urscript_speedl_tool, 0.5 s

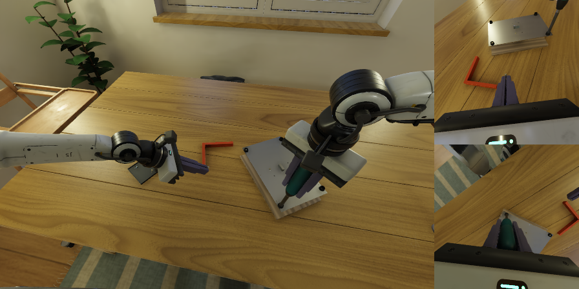R 192 404 209, 0 100 1, -62 -1 78, 31. L -46 509 325, 65 73 23, 33 0 -94, 2. Base. Camera 1351, 0 76 65, 100 0 0

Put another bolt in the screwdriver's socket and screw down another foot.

speedl(in_tool([0.000, 0.000, 0.000, 0.00, 0.00, 0.00]), a=5) # right
rq_move(254) # right
speedl(in_tool([0.044, 0.070, 0.029, -0.37, 0.52, 0.30]), a=5) # left
rq_move(255) # left
set_base([0.000, 0.000, 0.000])
